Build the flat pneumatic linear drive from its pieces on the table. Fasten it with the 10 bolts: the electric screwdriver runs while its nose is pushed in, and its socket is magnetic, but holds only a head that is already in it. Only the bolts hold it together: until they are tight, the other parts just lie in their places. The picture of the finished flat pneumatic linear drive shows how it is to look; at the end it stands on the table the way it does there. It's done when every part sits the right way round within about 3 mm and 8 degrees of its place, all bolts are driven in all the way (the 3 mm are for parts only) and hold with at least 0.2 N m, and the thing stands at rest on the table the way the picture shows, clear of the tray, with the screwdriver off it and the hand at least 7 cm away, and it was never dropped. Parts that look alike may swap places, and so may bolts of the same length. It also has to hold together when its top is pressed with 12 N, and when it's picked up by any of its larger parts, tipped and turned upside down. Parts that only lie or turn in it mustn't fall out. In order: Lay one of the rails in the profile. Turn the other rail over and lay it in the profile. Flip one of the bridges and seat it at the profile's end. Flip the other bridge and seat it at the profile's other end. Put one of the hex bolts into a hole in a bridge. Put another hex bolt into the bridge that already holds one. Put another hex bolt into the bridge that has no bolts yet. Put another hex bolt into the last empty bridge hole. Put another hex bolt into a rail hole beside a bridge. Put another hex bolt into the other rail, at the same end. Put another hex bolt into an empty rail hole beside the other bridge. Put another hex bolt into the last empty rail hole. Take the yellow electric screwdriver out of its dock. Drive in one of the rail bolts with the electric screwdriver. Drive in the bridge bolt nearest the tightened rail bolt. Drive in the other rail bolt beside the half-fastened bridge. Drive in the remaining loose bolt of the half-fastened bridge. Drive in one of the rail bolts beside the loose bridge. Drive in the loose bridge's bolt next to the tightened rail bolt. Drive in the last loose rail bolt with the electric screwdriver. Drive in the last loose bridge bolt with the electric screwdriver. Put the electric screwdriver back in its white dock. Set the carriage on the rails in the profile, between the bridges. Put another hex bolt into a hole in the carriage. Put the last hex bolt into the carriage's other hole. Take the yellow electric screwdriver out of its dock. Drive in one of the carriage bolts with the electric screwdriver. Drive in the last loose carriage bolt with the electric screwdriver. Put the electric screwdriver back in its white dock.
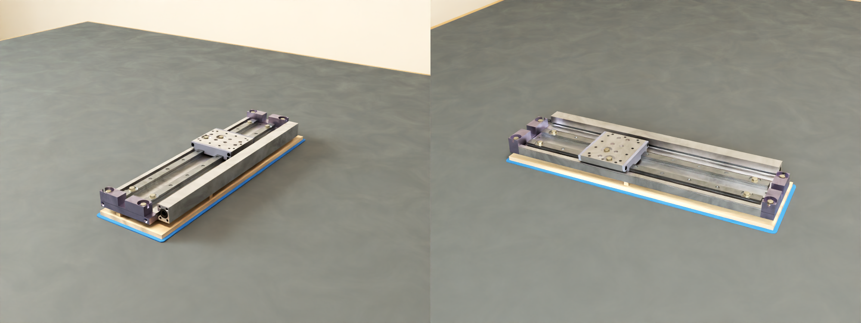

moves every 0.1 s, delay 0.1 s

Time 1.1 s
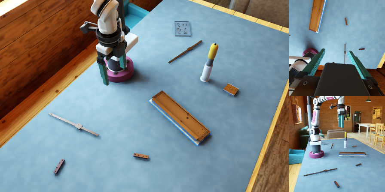C552 R476648388500600498445498417080

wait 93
R500500500500500500460
R497504500500503500500
R492509500500506500500
R486518501500512500500
R480526501500518500500
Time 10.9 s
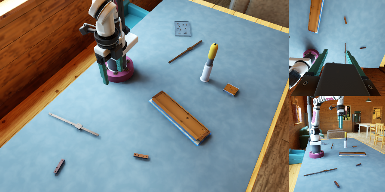C552 R472652388500600498438498422047

R475535500500523500500
R471540500500525500500
R470544501500526500500
R469547502500527500500
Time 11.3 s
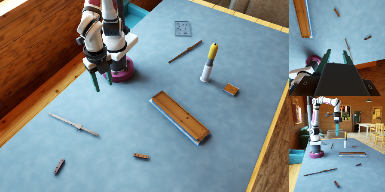C552 R463666388500600499417499444040

R469547501500526500500
R470547500500525501500
R470547499500524501500
R469547498500524501500
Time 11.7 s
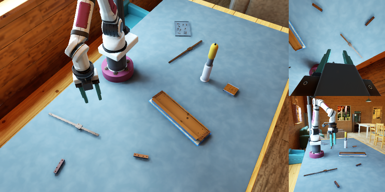C552 R450686388500600500402500479040

R469548499500524501500
R470549500500523501500
R471550500500523501500
R473550500500522501500
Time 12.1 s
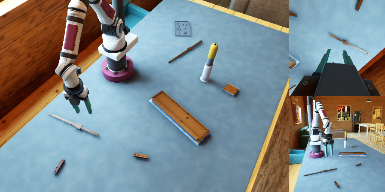C552 R438707387501600501401501513040

R476546500499519501500
R479539500499516501500
R485528499499512501500
R491519499500508501500
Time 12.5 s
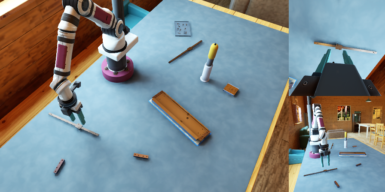C552 R428725387501600501408501539040

R496510499500504501500
hold
hold
hold
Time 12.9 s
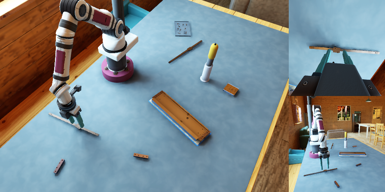C552 R427729387500600501410500544040

R499500500
hold
R500500500
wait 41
R500501500
R500504500
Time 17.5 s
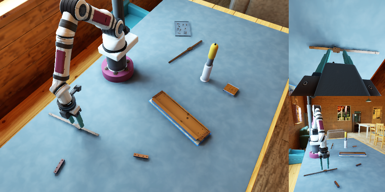C552 R427729387500600501410500544040

R501507500
R501510500
R501510501
R500507500
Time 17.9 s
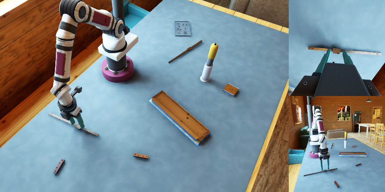C552 R427732387500600501410500543040

R500503500499500500460
hold
hold
hold
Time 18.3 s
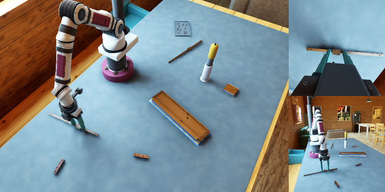C552 R427733387500600500410500543038

hold
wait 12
R500498500
R500494500
R504489501
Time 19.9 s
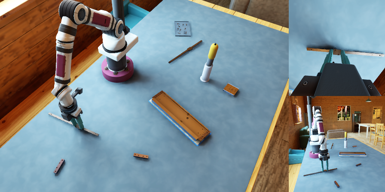C552 R427733387500600500410500543026

R511483501500501500500
R522481501501502500500
R534481502501503500500
R544484504500504499500
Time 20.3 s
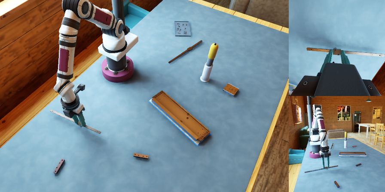C552 R431727387500600500411500545026

R551487505500505499500
R555491505500505499500
R556493507500505499500
R555493507500505499500
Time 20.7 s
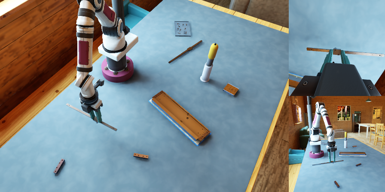C552 R452721389499600500414499551026

R556493506501506499500
R557494505501506499500
R557494504500505499500
R557496504500505498500
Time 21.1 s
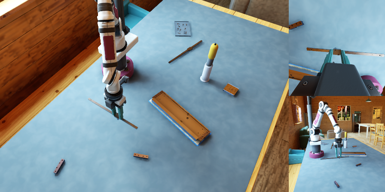C552 R475719392498600500418498558026

R558498506500506498500
R557499506500505499500
R557499506500505499500
R557500506500505499500
